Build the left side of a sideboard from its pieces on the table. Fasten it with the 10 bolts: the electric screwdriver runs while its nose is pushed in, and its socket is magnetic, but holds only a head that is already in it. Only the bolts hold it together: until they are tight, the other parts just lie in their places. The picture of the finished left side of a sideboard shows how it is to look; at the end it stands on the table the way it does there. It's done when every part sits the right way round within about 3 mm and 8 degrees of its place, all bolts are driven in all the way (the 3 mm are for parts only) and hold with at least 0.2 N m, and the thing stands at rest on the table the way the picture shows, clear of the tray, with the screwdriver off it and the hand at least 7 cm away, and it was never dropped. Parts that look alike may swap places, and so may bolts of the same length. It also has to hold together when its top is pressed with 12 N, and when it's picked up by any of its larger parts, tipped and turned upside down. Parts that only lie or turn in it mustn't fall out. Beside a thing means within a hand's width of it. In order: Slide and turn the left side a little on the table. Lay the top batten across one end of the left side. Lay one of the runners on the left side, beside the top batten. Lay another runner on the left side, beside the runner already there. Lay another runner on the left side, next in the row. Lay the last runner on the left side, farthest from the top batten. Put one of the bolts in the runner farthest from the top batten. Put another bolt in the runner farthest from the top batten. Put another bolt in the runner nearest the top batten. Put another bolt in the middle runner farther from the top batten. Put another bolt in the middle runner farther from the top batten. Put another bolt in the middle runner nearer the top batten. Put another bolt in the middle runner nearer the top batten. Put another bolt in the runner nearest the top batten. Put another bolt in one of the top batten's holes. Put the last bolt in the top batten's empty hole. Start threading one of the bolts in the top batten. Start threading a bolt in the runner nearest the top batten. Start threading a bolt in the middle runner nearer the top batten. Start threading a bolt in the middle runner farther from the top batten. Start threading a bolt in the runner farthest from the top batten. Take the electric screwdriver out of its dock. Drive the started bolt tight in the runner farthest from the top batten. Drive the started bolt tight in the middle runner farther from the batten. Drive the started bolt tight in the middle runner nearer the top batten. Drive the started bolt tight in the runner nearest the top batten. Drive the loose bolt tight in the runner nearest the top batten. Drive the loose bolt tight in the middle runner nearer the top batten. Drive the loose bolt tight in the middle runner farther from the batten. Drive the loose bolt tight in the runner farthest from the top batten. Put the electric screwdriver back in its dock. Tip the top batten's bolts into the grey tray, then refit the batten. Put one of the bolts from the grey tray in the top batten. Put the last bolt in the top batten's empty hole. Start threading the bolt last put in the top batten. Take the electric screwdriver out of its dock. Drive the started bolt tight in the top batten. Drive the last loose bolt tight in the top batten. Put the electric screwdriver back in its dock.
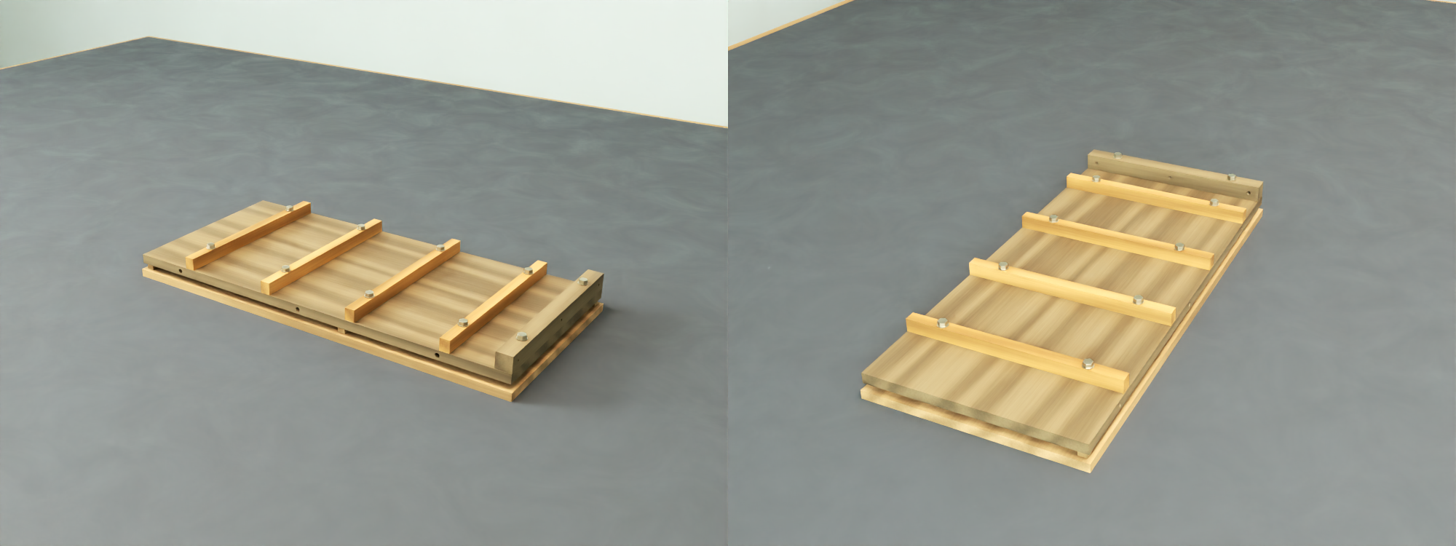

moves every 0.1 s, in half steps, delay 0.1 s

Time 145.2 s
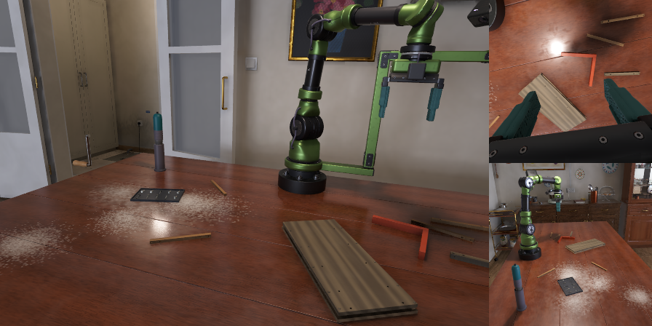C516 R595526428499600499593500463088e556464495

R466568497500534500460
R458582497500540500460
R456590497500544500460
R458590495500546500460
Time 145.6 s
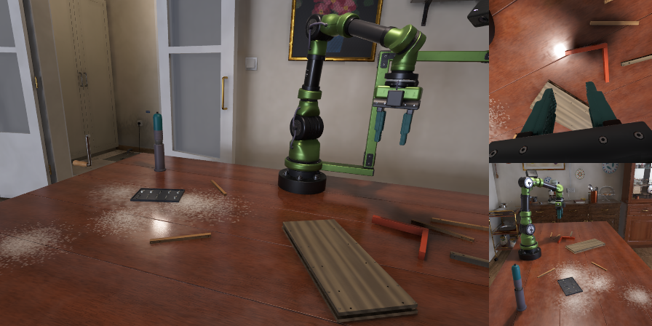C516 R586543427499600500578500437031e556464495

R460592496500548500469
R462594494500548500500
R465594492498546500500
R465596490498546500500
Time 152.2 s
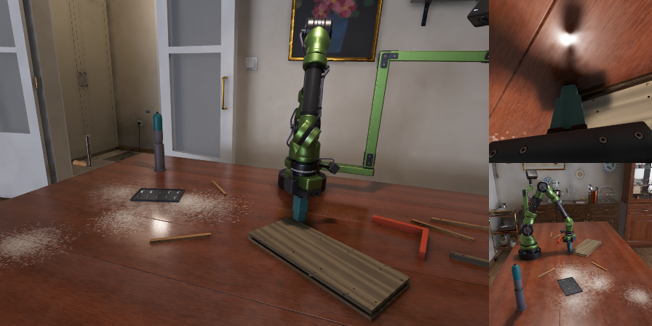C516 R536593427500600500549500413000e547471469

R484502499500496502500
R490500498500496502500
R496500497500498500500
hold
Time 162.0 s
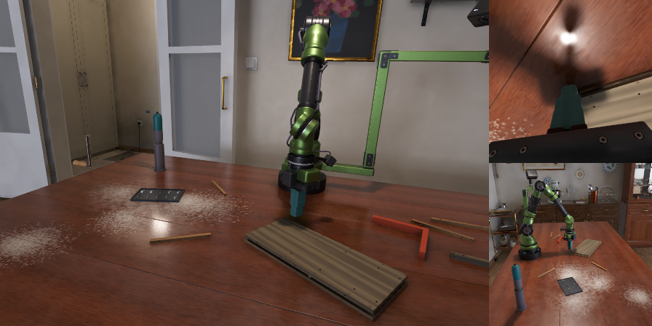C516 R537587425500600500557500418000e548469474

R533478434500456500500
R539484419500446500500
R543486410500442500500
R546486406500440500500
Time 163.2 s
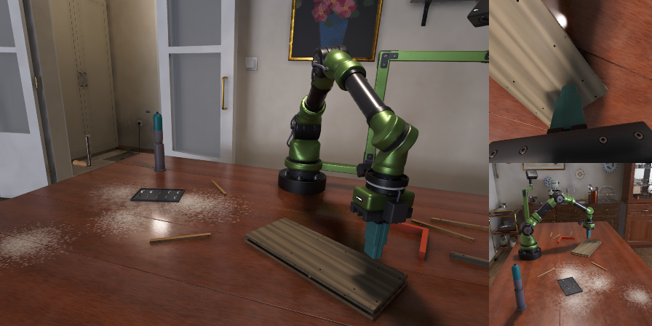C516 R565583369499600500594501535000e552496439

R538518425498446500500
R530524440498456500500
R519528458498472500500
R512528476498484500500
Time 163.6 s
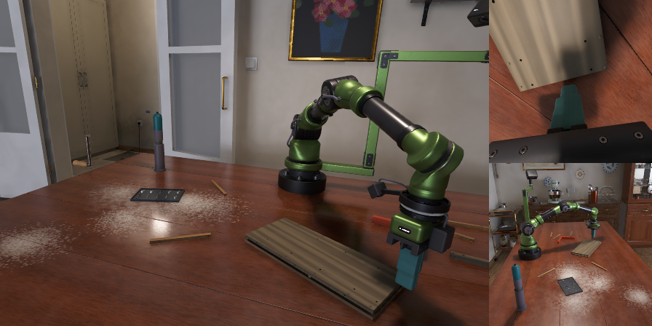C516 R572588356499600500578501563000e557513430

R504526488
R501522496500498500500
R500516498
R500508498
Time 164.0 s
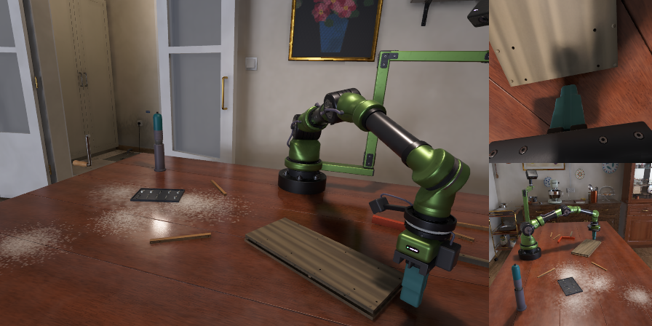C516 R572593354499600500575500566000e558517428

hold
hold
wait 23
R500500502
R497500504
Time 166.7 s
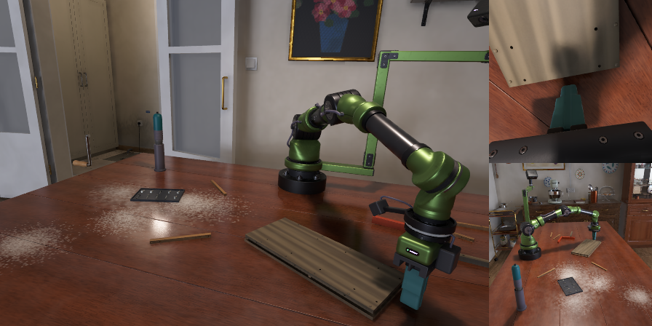C516 R572593354499600500575501566000e558517428

R495500505
R494500509
R492500511500498500500
R492500513
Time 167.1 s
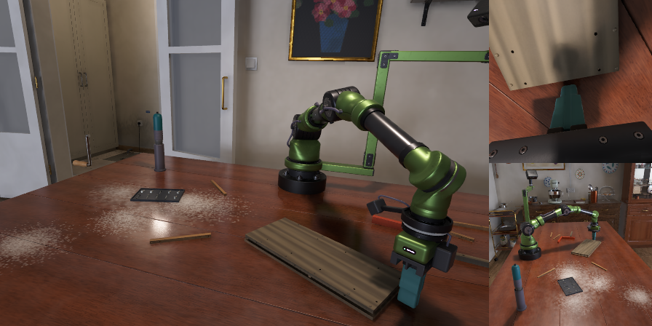C516 R571593356499600500575501566000e556514429

R492500513500496500500
R493500517500494500500
R496500524500494500500
R496500528500492500500
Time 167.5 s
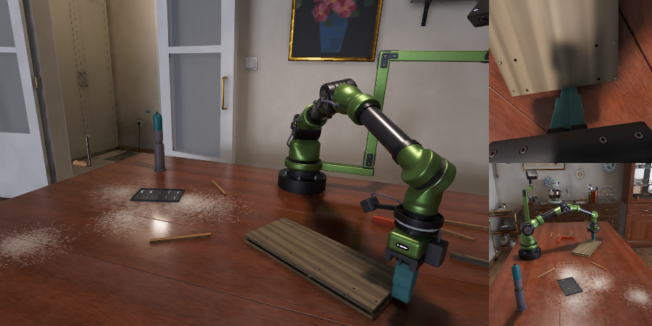C516 R570593358499600499573501568000e555511430

R495502530502492500500
R497500532502492500500
R497502532502492500500
R495502530500490500500
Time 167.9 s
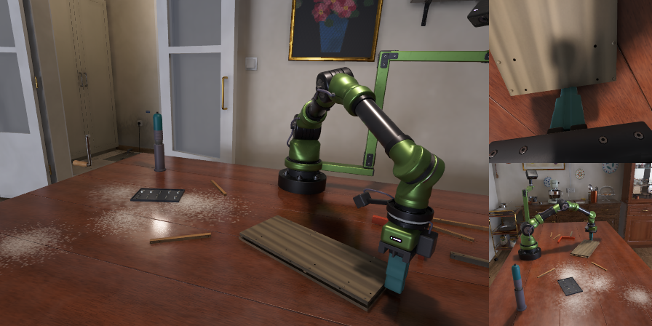C516 R570593365500600499568501573000e552503434

R495502530502490500500
R496502528502492500500
R495502521502494500500
R495502515
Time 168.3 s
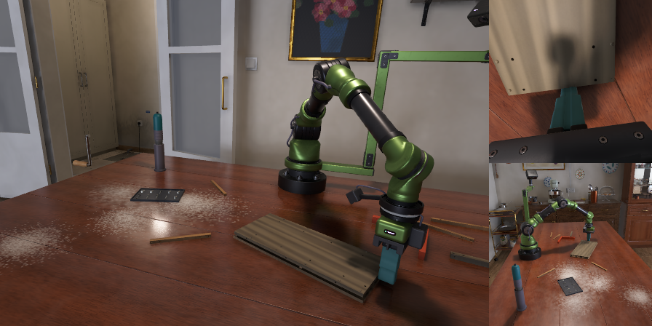C516 R569593370500600499563501578000e551498437

R496500510500498500500
hold
hold
hold
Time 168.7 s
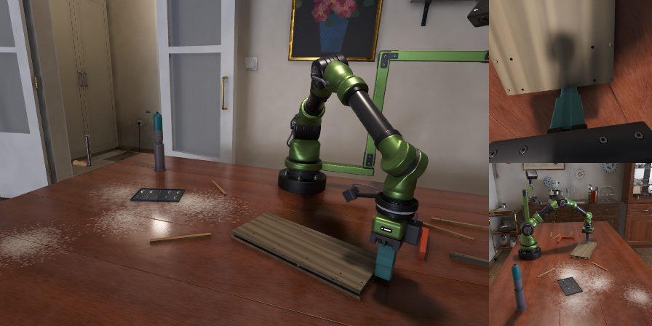C516 R569593372500600499562501579000e550497438

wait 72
R500500500
R500496498
R505490497
R511480496
R519472497498498502523
R532468501495498505500
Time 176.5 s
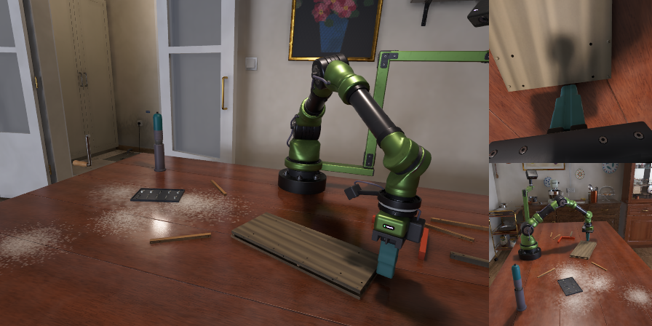C516 R570590372500600499562501579000e552496439

R547468508492496509500
R568474519488494512500
R583480528486492514500
R590484533483492516500
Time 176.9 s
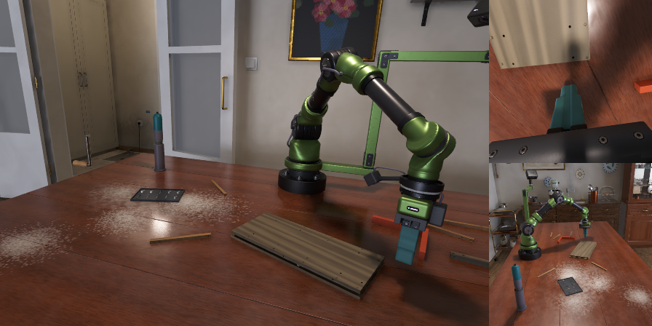C516 R583584374492599492558511581000e562490444

R592486533483492518500
R594490535485490518500
R593496537485492518500
R593504537483492518500
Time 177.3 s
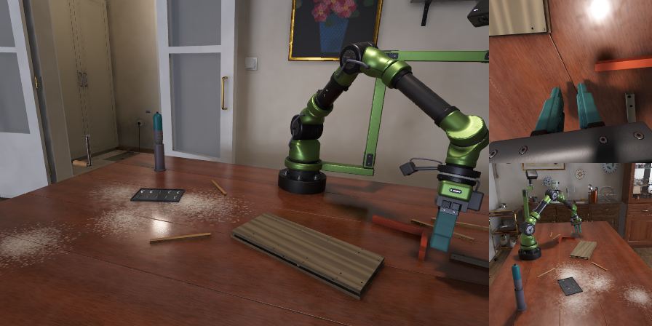C516 R603581382481596478550528582023e577488450

R591512537485492518500
R585516536487492518500e565528515
R577518535487492516500e550532504
R560518528490494513500e537532498
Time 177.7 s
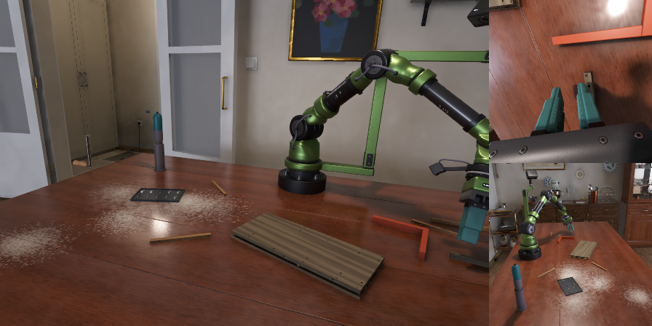C516 R623584390470589466540544580023e591494454

R542518519492496509500e525528496
R523516508495498505500
R508512501e503510492
hold
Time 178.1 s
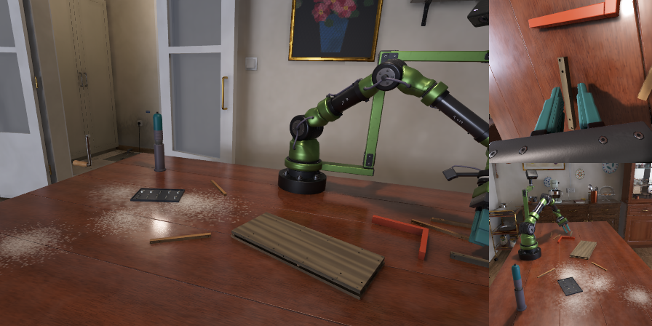C516 R631587394465585461535551579023e595498453

R500502500
hold
hold
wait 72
R498498500500500498504
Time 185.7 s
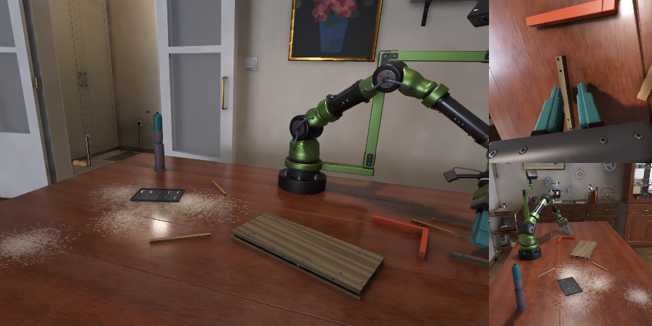C516 R631588394466585461536550579023e595498452

R494490501505500495500e479490493
R486480500512500490500
R472476497521502481500
R462478498531502473500
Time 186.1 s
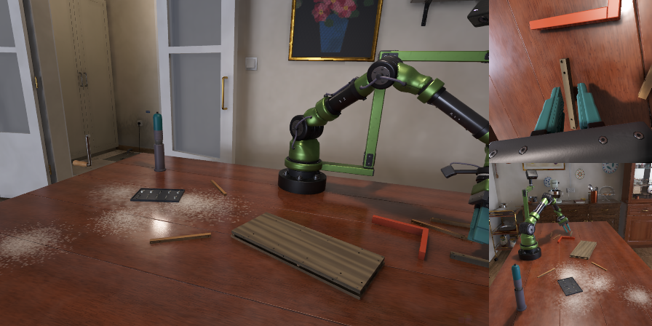C516 R628584393473591469540540583027e587494450

R456496499536502467500
R455516501538504466500
R463534502531504473500
R473544502521502481500
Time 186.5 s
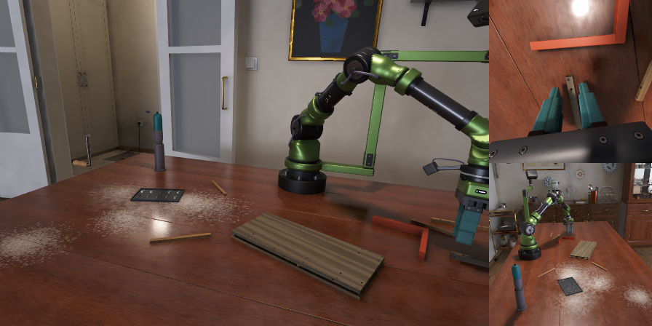C516 R618587393495600494547507588027e570493443

R488542500510500489500
R496534499503500496500
R500522500
R498512500
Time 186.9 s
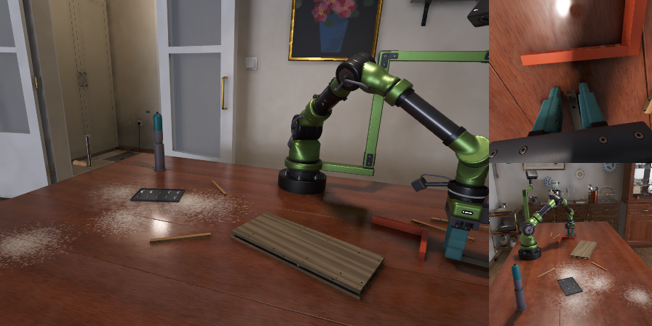C516 R617594393500600499547501588027e567497439

R500506500500500500500
hold
R500500500
hold
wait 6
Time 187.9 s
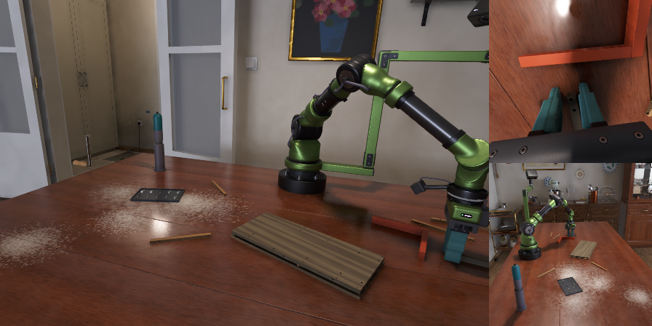C516 R617595393500600499547501588027e567498439

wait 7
R500500500500500500496
hold
hold
hold
R500500500500500500496
hold
R500500500500500500496
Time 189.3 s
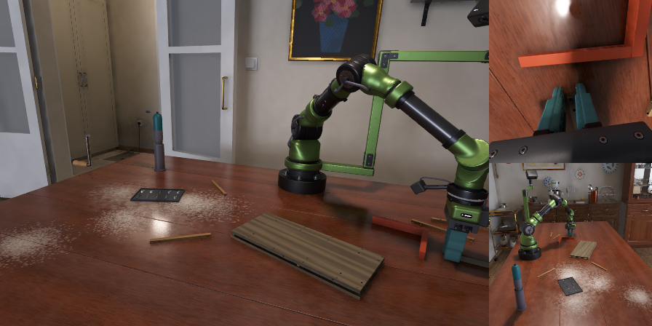C516 R617595393500600499547501588019e567498439

hold
R500500500500500500496
hold
R500500500500500500497
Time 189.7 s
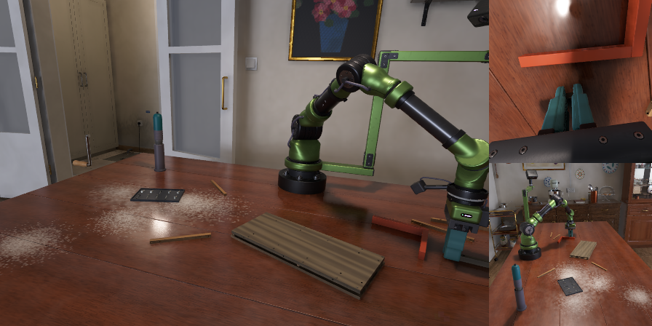C516 R617595393500600499547501588011e567498439

hold
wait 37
R500498500
R500494500
R500486500
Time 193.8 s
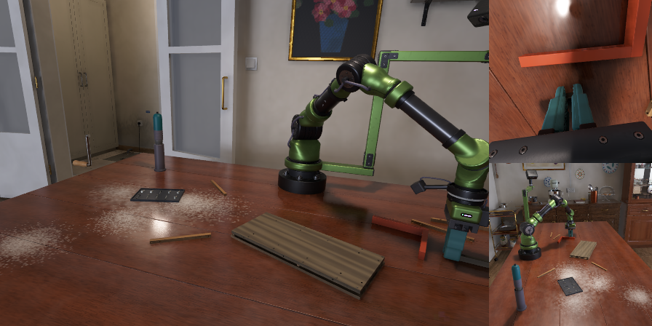C516 R617594393500600499547501588011e567497439

R498474500500504500500
R496462499498510498500
R490452498497524495500
R480446499495540493500
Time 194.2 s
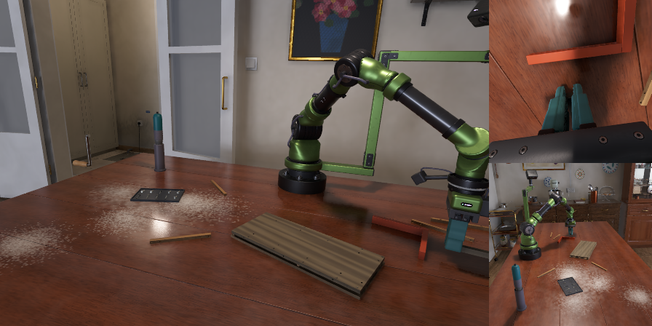C516 R615586393502600498556501583011e565492443

R472442499494556489500e464456535
R466440499494568485500
R460442496497574481500
R454448495497576479500
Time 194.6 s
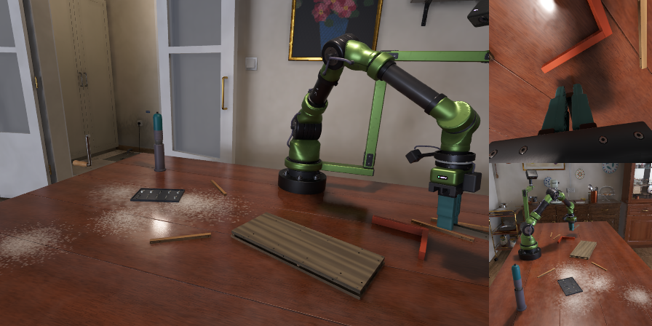C516 R609575393509599492584497553011e559485449

R448458496499576480500
R444466495502576478500
R438476496504574476500
R432484497504574474500
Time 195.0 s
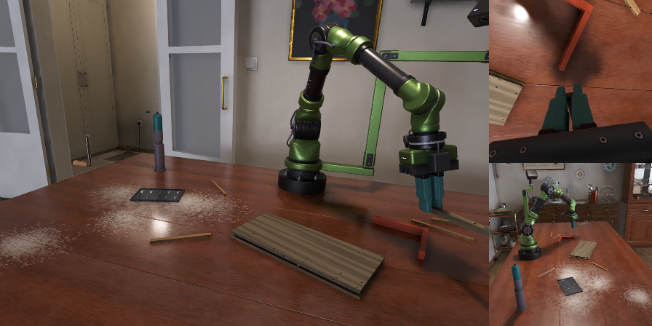C516 R595566392519597483597479491011e551474462

R428486494506574473500
R428484494509572471500
R428482494511570469500
R430484495511570467500
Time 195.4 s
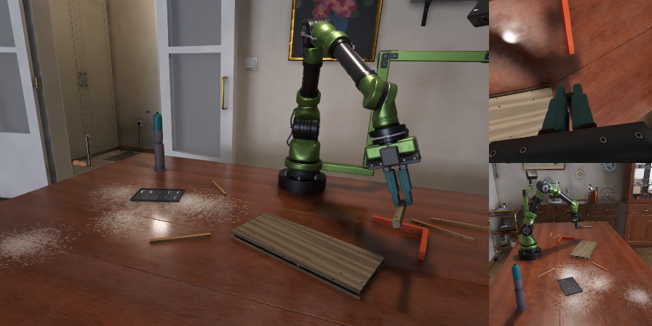C516 R579562391529592475571462441011e545470471

R428484494514570466500
R428486494516568464500
R428490492516568464500
R428494492518566462500
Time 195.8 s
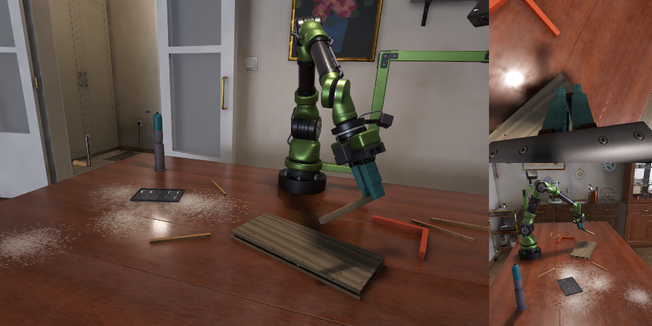C516 R563559390538586467518458411011e541469475

R430502495521564461500
R428508494521564459500
R428512496523562457500
R430514495525560457500
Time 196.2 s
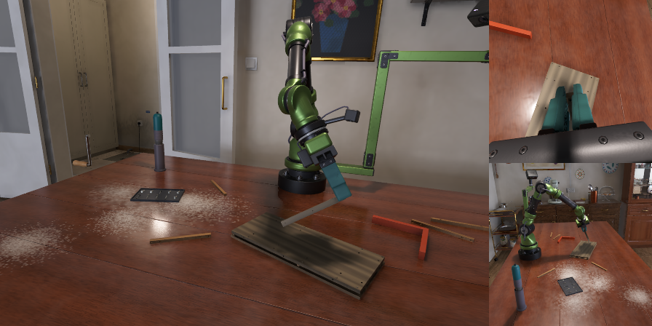C516 R547561389547579460462477410011e534471474

R430512493525558455500
R430512495528558454500
R430512497530556454500
R432514497530554452500e454526486
